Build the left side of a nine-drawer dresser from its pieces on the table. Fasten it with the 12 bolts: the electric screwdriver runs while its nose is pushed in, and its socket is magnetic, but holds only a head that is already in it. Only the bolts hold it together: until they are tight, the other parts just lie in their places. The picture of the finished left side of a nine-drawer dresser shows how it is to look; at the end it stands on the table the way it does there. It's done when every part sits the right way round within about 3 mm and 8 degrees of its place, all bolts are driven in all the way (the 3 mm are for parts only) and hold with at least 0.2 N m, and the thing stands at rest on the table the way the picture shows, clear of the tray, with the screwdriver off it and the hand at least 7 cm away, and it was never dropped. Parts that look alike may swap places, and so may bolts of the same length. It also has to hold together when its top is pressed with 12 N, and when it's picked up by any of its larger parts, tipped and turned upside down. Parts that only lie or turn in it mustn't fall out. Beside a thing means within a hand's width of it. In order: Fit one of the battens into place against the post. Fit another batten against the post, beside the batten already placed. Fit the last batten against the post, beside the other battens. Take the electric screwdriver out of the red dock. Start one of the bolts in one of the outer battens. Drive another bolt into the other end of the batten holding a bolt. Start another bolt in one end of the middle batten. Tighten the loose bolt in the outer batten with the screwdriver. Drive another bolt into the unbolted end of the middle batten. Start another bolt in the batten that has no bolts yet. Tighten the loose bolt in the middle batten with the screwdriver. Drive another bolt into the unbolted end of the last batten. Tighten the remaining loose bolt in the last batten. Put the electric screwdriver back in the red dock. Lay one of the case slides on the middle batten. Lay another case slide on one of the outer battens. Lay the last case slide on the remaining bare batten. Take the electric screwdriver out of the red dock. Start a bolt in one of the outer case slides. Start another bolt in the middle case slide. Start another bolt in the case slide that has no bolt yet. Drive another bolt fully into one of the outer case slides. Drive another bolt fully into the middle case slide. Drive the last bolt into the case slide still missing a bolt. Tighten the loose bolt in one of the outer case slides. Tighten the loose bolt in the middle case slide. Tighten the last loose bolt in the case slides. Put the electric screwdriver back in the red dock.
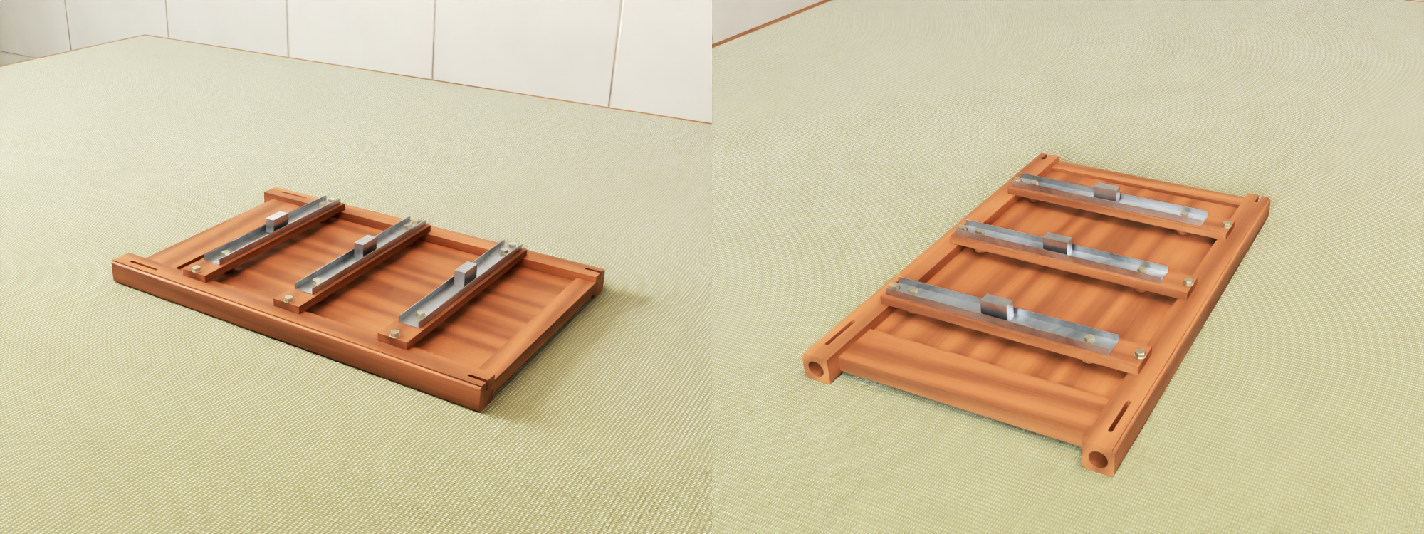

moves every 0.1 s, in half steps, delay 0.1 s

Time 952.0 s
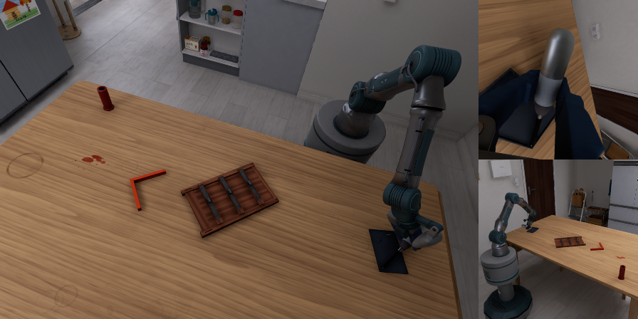C552 R667713333557577472537445425029e642600421

R500492500484508487500
R499498502493504497500
hold
R499498502
hold
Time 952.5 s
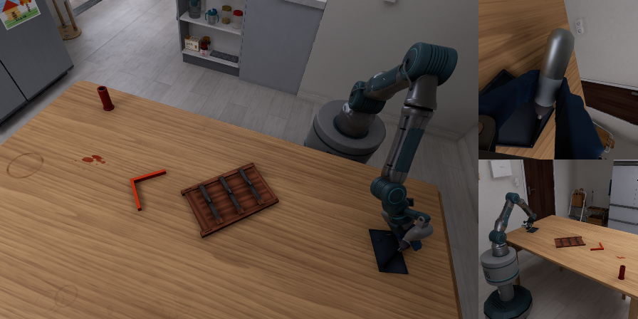C552 R667713332562568460528433431029e640599422

hold
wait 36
R501492504
R502488505
R504472508
R503456510501502498500
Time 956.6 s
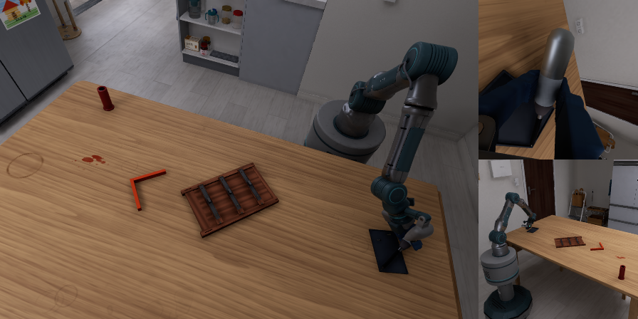C552 R667712332562568460528433431029e641599423

R491442512501506496500
R478438515505512491500
R456442519507520485500
R434452524508526480500
R417462524508530477500
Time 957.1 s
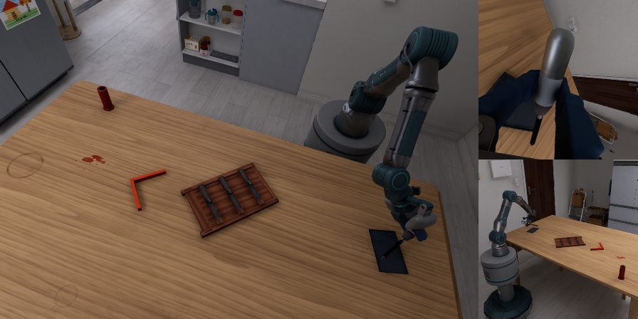C552 R663698335562565456517434426029e640592432

R410466523509532475500
R406470525509532475500
R404470527508530476500
R404470527506530476500
R403470527505528476500
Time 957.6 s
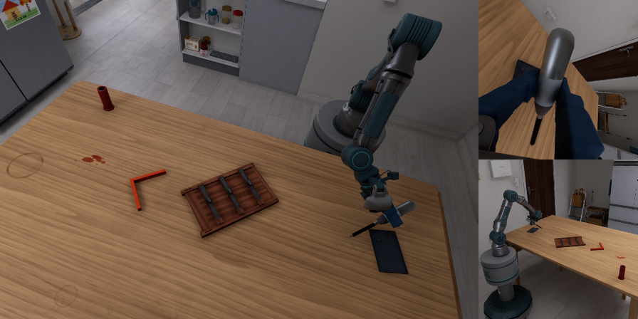C552 R638690342561555443480441422029e631590441

R400472527503528475500
R401476527502528477500
R400476529503526477500
R401476532502526479500
R400478534501526478500
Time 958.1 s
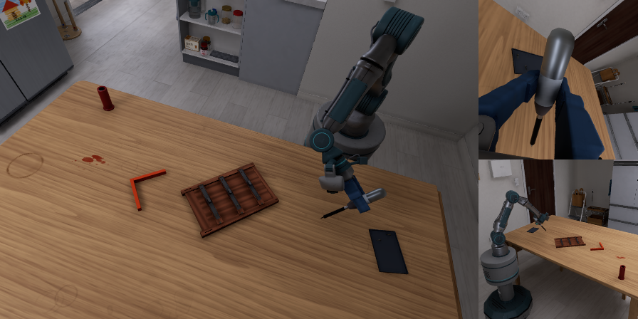C552 R611683349556543429447452430029e621590447

R402480536499524478500
R403480538498522479500
R405482539497522479500
R407484541497524481500
R406486541496522481500
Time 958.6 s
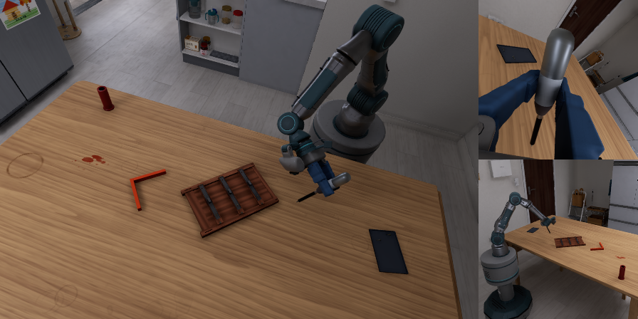C552 R583678359546532417425465444029e610592453

R404486541495522481500
R402486542495522480500
R406486546494520480500
R408490548494520482500
R407492551493520482500
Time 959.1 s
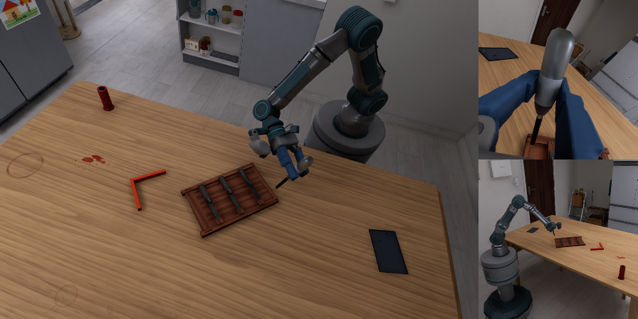C552 R557675371534521408410479462029e598597459

R408490553492520483500
R409492554491520483500
R413494556490518484500
R419498556491518485500
R426500551492516487500
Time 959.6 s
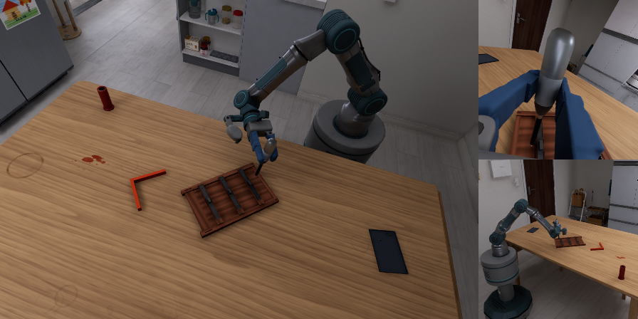C552 R531674385520509402402492479029e587604467

R444508541492512490500
R460518529495510493500
R479518515
R495512507
R502506502
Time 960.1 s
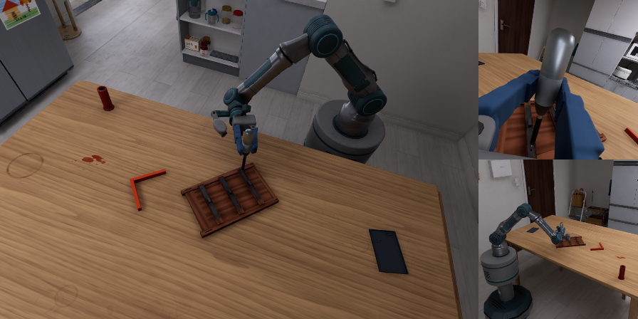C552 R517678395510503401401500490029e579611471

hold
R502496500500500498500
hold
hold
hold
